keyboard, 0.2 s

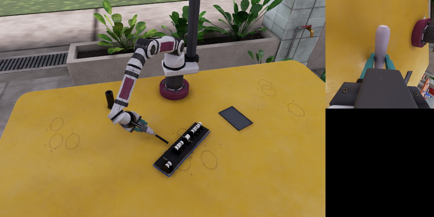R -112 806 750, 29 81 51, 55 -58 60, 29. Camera 860, -2 68 73, 100 2 0

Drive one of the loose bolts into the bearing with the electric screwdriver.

> d1 f2 x29
